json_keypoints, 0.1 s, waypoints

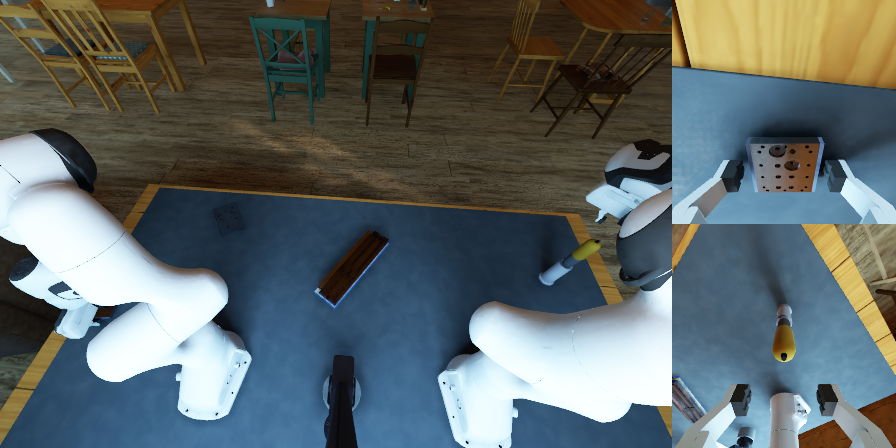R 405 -673 302, 0 0 -100, -67 -74 0, 58. L 157 768 18, 0 1 -100, 99 10 0, 71. Camera -87 7 904, 58 5 -81, 9 -100 0
{"right": {"points": [405.4, -673.5, 422.3, 431.4, -644.3, 302.3, 379.0, -702.1, 302.2]}, "left": {"points": [156.9, 767.1, 138.2, 202.1, 772.5, 18.3, 111.9, 763.3, 18.1]}}

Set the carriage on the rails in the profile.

{"right": {"points": [405.1, -673.8, 422.6, 431.1, -644.5, 302.6, 378.7, -702.3, 302.6]}, "left": {"points": [157.5, 768.2, 138.7, 182.7, 770.5, 18.7, 132.3, 765.3, 18.7]}}
